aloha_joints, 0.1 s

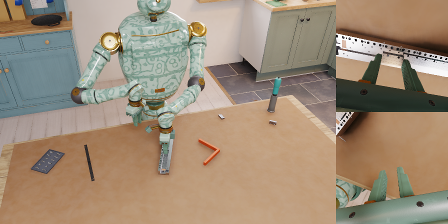R joints 45 43 -62 130 102 -130 81, 332 -169 120, 0 0 -100, 64 -77 0, 21. L joints 58 -10 -62 53 75 -109 -24, 497 -57 53, 1 0 -100, -93 38 -1, 40. Torso joints 342. Base. Camera 1578 -330 1108, -78 21 -60, 27 96 -1
[1.019, -0.173, -1.086, 0.922, 1.315, -1.903, -0.418, 0.36, 0.793, 0.745, -1.083, 2.262, 1.786, -2.272, 1.405, 0.19, 0.342, 0.000, 0.000, 0.000]

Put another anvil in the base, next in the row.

[1.007, -0.169, -1.090, 0.916, 1.297, -1.873, -0.429, 0.31, 0.793, 0.745, -1.083, 2.262, 1.786, -2.272, 1.405, 0.19, 0.342, 0.000, 0.000, 0.000]
